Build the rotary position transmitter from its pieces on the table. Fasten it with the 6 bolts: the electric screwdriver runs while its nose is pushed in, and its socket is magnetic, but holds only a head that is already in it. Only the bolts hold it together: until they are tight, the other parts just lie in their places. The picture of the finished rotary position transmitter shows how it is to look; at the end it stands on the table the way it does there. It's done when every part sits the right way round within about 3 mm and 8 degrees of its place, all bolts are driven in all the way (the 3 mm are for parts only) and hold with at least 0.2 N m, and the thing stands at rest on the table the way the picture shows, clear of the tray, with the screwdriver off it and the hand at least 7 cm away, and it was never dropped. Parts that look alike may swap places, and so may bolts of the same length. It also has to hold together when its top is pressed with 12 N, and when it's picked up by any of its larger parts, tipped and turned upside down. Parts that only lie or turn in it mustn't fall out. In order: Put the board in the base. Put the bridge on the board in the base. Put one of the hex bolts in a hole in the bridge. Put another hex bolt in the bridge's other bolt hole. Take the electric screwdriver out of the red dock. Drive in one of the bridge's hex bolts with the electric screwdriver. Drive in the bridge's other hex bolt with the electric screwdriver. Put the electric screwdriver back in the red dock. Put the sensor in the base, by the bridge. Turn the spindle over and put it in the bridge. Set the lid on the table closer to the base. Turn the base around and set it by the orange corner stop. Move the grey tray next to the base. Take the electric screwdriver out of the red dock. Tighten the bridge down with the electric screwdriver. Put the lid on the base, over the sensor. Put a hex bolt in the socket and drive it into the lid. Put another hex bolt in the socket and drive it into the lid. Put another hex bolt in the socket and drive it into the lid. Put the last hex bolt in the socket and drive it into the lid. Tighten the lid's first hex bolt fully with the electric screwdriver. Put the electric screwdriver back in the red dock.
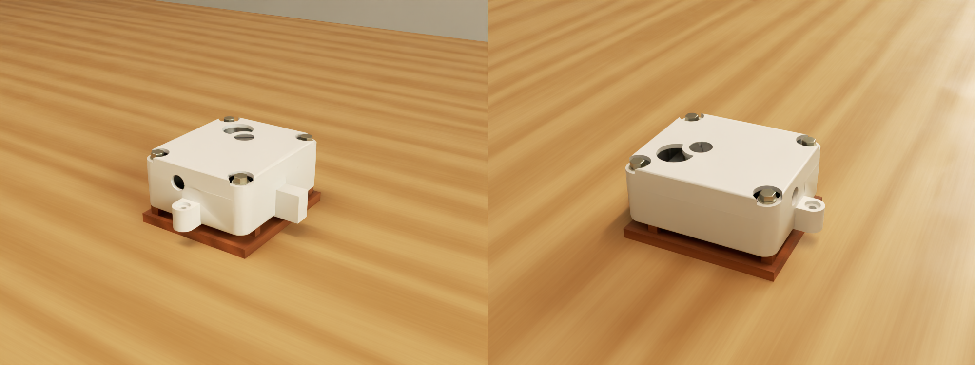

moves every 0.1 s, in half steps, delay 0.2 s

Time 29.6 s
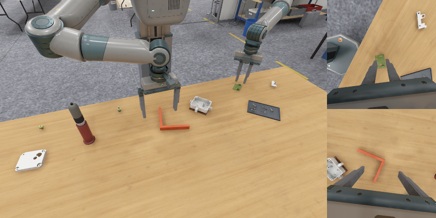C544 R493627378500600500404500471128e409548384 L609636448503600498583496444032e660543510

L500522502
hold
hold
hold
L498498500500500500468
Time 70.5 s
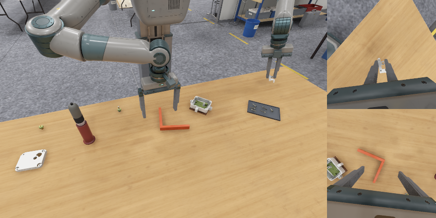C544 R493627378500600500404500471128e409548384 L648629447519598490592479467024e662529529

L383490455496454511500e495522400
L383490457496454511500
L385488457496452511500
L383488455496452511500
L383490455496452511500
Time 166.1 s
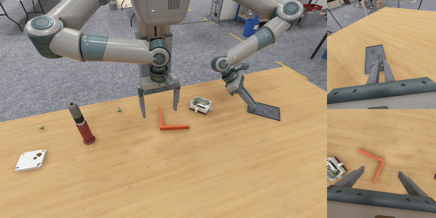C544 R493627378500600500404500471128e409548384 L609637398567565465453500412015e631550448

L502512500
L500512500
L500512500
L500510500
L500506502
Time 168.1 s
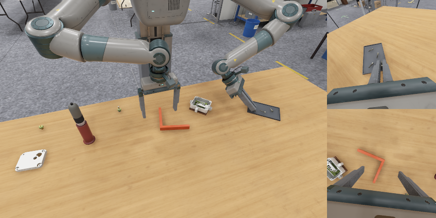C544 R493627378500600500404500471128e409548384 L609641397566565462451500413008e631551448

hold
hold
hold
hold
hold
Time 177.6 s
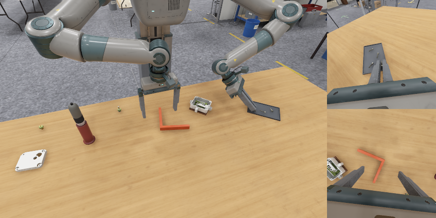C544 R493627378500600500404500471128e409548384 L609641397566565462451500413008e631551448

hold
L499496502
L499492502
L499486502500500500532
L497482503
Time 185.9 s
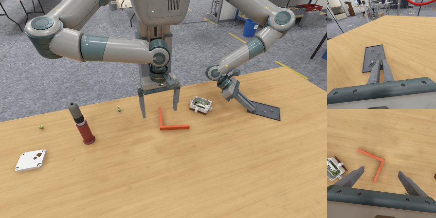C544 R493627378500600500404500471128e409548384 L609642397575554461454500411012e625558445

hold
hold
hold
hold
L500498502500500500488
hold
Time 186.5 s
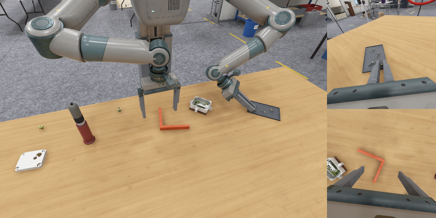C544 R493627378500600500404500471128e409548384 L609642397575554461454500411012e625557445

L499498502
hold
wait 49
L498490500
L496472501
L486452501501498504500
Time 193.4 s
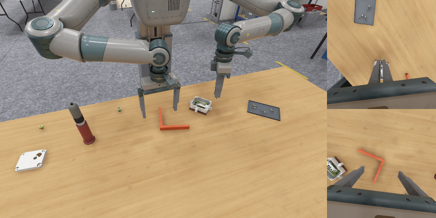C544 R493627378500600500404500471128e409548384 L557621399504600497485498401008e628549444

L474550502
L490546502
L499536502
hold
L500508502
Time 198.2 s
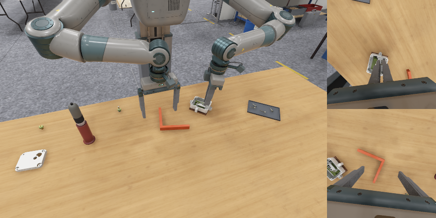C544 R493627378500600500404500471128e409548384 L549632399494600501488501401008e624559444

hold
L499502502
hold
L499500502
hold
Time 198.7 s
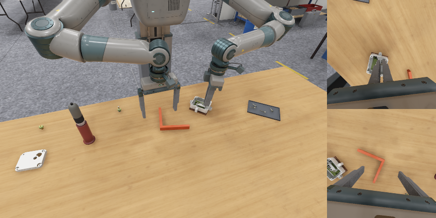C544 R493627378500600500404500471128e409548384 L549633399494600502487501401008e624559444

L499498502
L499500502501500506500
L499500502503500512500
L502500501505500521500
L504498501506500527500
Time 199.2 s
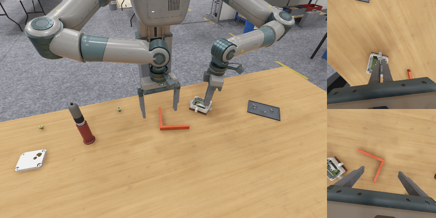C544 R493627378500600500404500471128e409548384 L549634399494600502487501401008e624559444

L506498501507500529500
L506498501505500530500
L506500501505500530500
L504502501505500530500e520512532
L506502501506500525500
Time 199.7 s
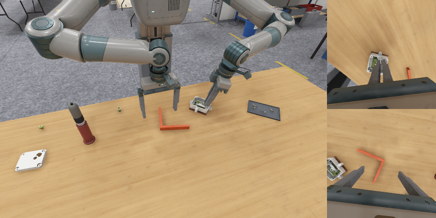C544 R493627378500600500404500471128e409548384 L549634399476597506487503401008e629561451

L504500499505498521500
L502502500503498514500
hold
L500500502
hold
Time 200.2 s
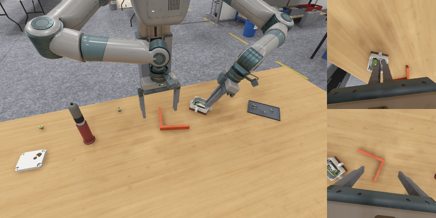C544 R493627378500600500404500471128e409548384 L551634398459591510487505401008e632564457

hold
L499500502
hold
hold
hold
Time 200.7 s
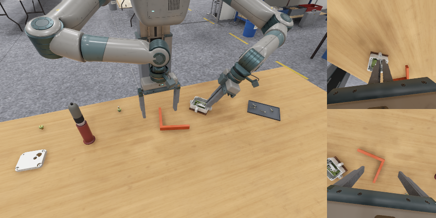C544 R493627378500600500404500471128e409548384 L551635398458590510487505401008e633564457

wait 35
L499500504
L497502505
hold
L499500504500502500514
L499498502500502500507
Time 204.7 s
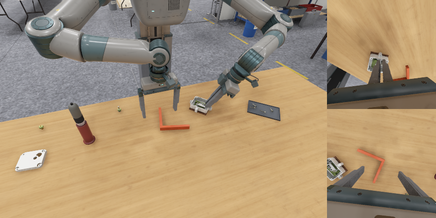C544 R493627378500600500404500471128e409548384 L550635399458590510487505401008e632564457

L500498502
hold
L500494502
L499486502
L499472502
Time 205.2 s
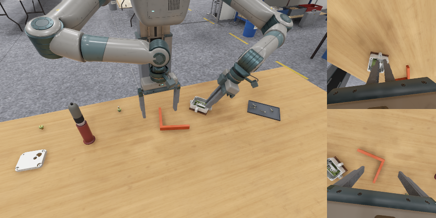C544 R493627378500600500404500471128e409548384 L550635399458590510486505401015e632565457

L498458500
L498456500
L500468500
hold
hold
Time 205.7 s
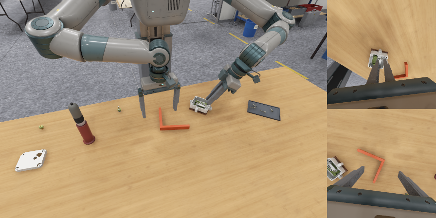C544 R493627378500600500404500471128e409548384 L550629399458590510486504401015e633562457

L499498502
hold
hold
hold
hold
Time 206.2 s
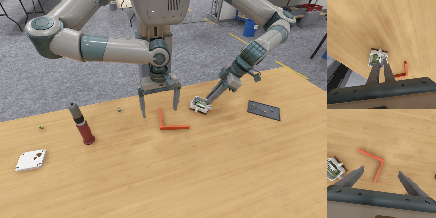C544 R493627378500600500404500471128e409548384 L550628399458590510486505401015e633561456

hold
hold
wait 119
R500486500500500500460 L500496502506488501540
R502466500498502500460 L502492501519468502540
R489444496497508503460 L506490501533450502540
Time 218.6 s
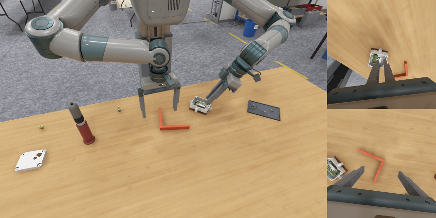C544 R493627378500600500404500471128e409548384 L550628399458590510486505401015e633561456

R466428496493516506474 L508494500542440503540
R438422490490528509500 L508498498545436500539
R418424484484540512500 L506500499547434499500e494500493
R403434482480548513500 L506500499549434497500
R395444483477552514500 L508500498549436497500
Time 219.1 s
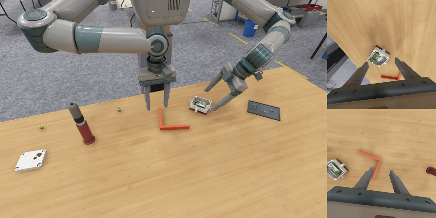C544 R488616377497600497402497478062e405542384 L551627398453587515518527405099e633562457

R394448484474554512500 L508502500550438494500
R394448484474554512500 L508504500550438494500
R393448482472552511500 L506504501552438494500
R393450480471552509500 L506504501553440492500
R393452480469550507500 L506504501555440491500
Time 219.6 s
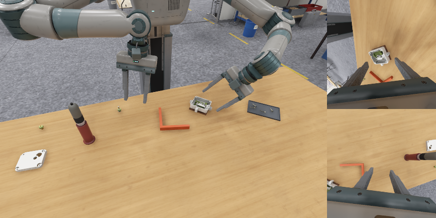C544 R467604373485598483402488517062e392534388 L553628398446581522558555439099e632562456

R395450479468550505500e442462534 L508502500555442489500e488498484
R397452479468546503500e443454536 L508504500557444489500
R401456480470542503500 L508502500557444489500
R407464481476534502500 L508504500558446486500
R413474479482526500500 L508504500558446486500
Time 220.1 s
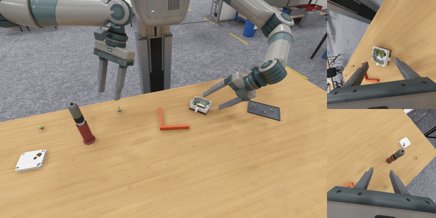C544 R445593368473591470416492553062e379528396 L554629397440575529577564495099e630563454

R426490480488516501500 L507504503560448484500e481496482
R440510481 L507504503560448484500
R459524485 L504504501562450483500
R476528487 L507506503561452482500
R488522491 L505508503561454482500
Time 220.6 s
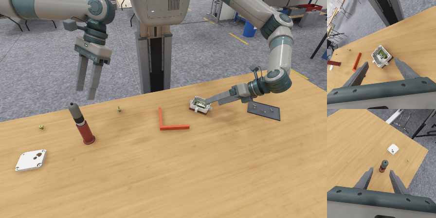C544 R428589364467587464427500568062e367525405 L556630397435568535575548545099e628563451

R495512497 L501510506561456482500
L494514510550466484500
L486516511531478491500
L484514512
L488510509504498499500
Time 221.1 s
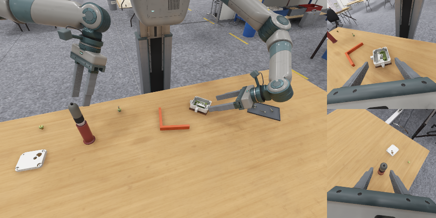C544 R424594361466587464427500568062e365526407 L556632397430558541554506584099e624564448

hold
hold
hold
R500498502
hold
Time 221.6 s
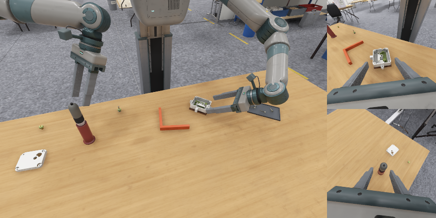C544 R424594361466587464427500568062e365526407 L554634399430557542551500586099e623566448

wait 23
R500500502 L499500504
R491516498 L488508509
R482534492 L477516516e496508499
R474552487 L468524522
R472558484498500500500 L468524522
R475556481 L474522519
R477550483 L479516515500500502488
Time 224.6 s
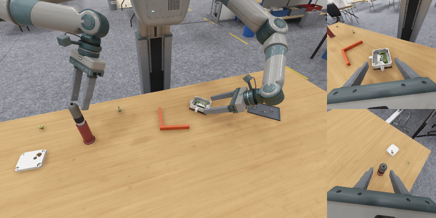C544 R421599360466587464427499568062e364528409 L551637400430557542551500586099e623567448

R482540486 L488510509
R488530491
R492516494
hold
L501498504
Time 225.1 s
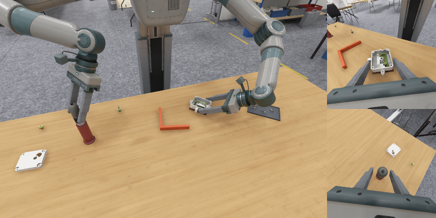C544 R417610356466587463427500568062e362532411 L547640403429557542551500586087e622570449

hold
R503498503500500500480 L501498504498500500494
L500498502
hold
R500496502
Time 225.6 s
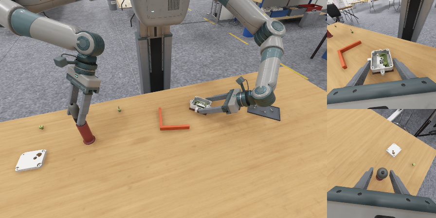C544 R416611355466587463427500568062e362532411 L547640403429557542551500586087e622570449

R500496502500500500492 L500498502500500500497
hold
hold
R500498502500500500466 L500498502500500500496
hold
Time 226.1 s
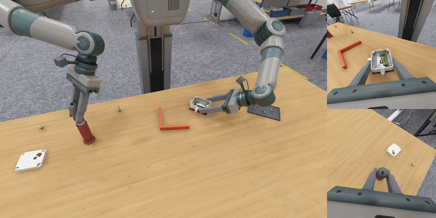C544 R416611356466587464427500568034e362532411 L547640403429557542551500586078e622570449

R502498501
hold
L500498502500500500490
L500498502500500500490
L500498502500498500490
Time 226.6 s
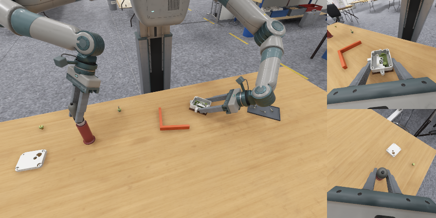C544 R416611356466587464427500568033e362532411 L547640403429557542551500586075e622570449

hold
hold
L503498503500500500500
hold
hold
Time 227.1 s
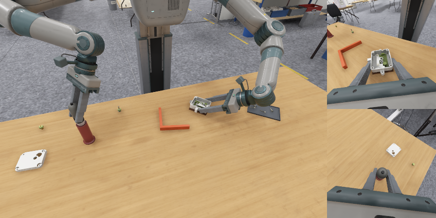C544 R416611356466587464427499568033e362532411 L547640403429557541550500586074e622570449

hold
L500498502
hold
hold
hold
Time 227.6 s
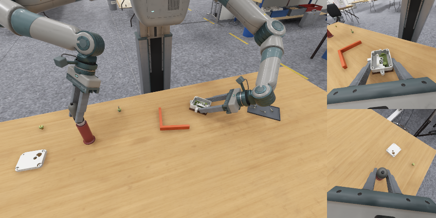C544 R416611356466587464427499568033e362532411 L547640403429557541551500586074e622570449

hold
hold
hold
hold
hold
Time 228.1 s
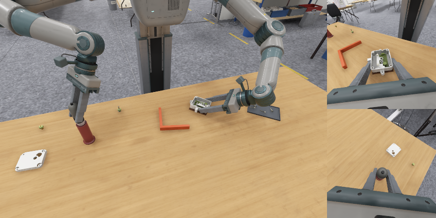C544 R416611356466587464427499568033e362532411 L547640403429557542551500586074e622570449

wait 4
R502488501
R502468501e500484498
R502440501
R501410504
R501388504
R502376501
R506370501
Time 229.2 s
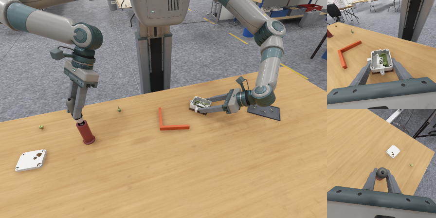C544 R416605355466587464427500568033e361529411 L547640403429557542551500586074e622570449

R514370507
R536384514e525456474
R569416525498498500500
R600452532500494500500e571456434
R620482538500490500500e588444426
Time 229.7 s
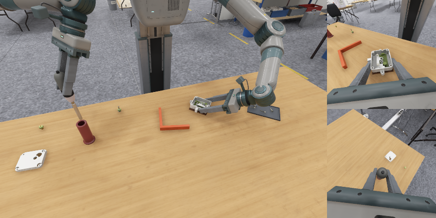C544 R418578356467587464427500568033e361521411 L547640403429557542551500586074e622570449

R626500540502488500500e596430428
R627510542502486500500e603440431
R627512542502484500500e610442435
R627512542501484498500e617454438
R627512544501482498500
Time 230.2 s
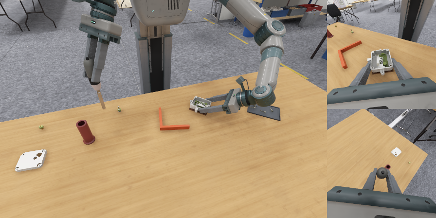C544 R442573363469587461422500563033e378509397 L547640403429557541551500586074e622569449

R628514546501482498500
R627514544502482500500e633472453
R625516545500482500500e639468461
R625514543500484500500
R623512545500482498500
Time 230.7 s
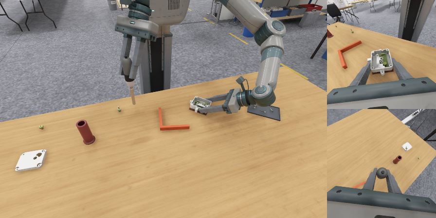C544 R469577372474587459415500553033e404502384 L547640403429557542551500586074e622569449

R623512543500482498500
R623512541500482498500e630506484
R624514539500482500500
R626512540500482500500
R626514540500482498500
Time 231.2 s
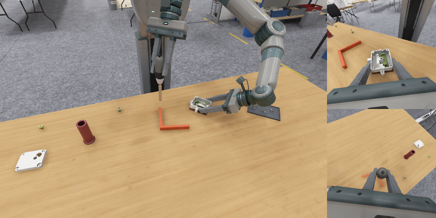C544 R495580380480587456409500542033e433500379 L547640403429557542551500586074e622569449

R627516542498482499500
R625518541498484499500
R623520541498484499500
R616522539498486499500
R607524537500488498500
